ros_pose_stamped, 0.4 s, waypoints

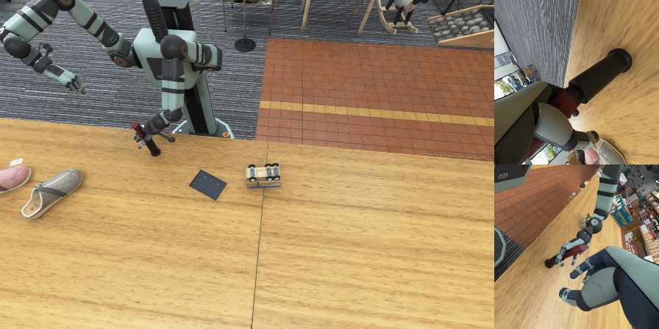R 381 -254 328, 0 0 -100, 18 98 0, 10, tips 13 24 104, 13 56 105, 5 37 62, -9 34 55. L 471 -60 120, 58 -58 -57, 81 47 35, 48, tips 12 -12 104, 18 -85 105, 4 -60 105, -10 -66 103. Base. Camera 1009 498 983, -49 -7 -87, -11 99 -1
right_pose: {position: {x: 0.3815, y: -0.2543, z: 0.3281}, orientation: {x: 0.089, y: 0.996, z: 0.000, w: 0.001}}
right_gripper: {position: 0.0098}
right_thumb: {thumb_x: 0.0126, thumb_y: 0.0239, thumb_z: 0.1039}
right_index: {index_x: 0.0130, index_y: 0.0557, index_z: 0.1049}
right_middle: {middle_x: 0.0054, middle_y: 0.0368, middle_z: 0.0623}
right_ring: {ring_x: -0.0086, ring_y: 0.0336, ring_z: 0.0555}
left_pose: {position: {x: 0.4707, y: -0.0595, z: 0.1195}, orientation: {x: 0.509, y: 0.726, z: -0.080, w: 0.456}}
left_gripper: {position: 0.0475}
left_thumb: {thumb_x: 0.0124, thumb_y: -0.0124, thumb_z: 0.1045}
left_index: {index_x: 0.0176, index_y: -0.0853, index_z: 0.1055}
left_middle: {middle_x: 0.0039, middle_y: -0.0599, middle_z: 0.1049}
left_ring: {ring_x: -0.0100, ring_y: -0.0662, ring_z: 0.1025}
base: {forward: 0.0000, left: 0.0000, turn_left: 0.000}

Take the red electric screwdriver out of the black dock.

right_pose: {position: {x: 0.3816, y: -0.2543, z: 0.3281}, orientation: {x: 0.089, y: 0.996, z: 0.000, w: 0.000}}
right_gripper: {position: 0.0096}
right_thumb: {thumb_x: 0.0125, thumb_y: 0.0240, thumb_z: 0.1039}
right_index: {index_x: 0.0129, index_y: 0.0556, index_z: 0.1049}
right_middle: {middle_x: 0.0054, middle_y: 0.0361, middle_z: 0.0621}
right_ring: {ring_x: -0.0086, ring_y: 0.0336, ring_z: 0.0547}
left_pose: {position: {x: 0.4719, y: -0.0595, z: 0.1195}, orientation: {x: 0.509, y: 0.727, z: -0.080, w: 0.455}}
left_gripper: {position: 0.0394}
left_thumb: {thumb_x: 0.0124, thumb_y: -0.0175, thumb_z: 0.1045}
left_index: {index_x: 0.0177, index_y: -0.0873, index_z: 0.1045}
left_middle: {middle_x: 0.0029, middle_y: -0.0533, middle_z: 0.1050}
left_ring: {ring_x: -0.0100, ring_y: -0.0572, ring_z: 0.1025}
base: {forward: -0.0001, left: -0.0001, turn_left: 0.000}
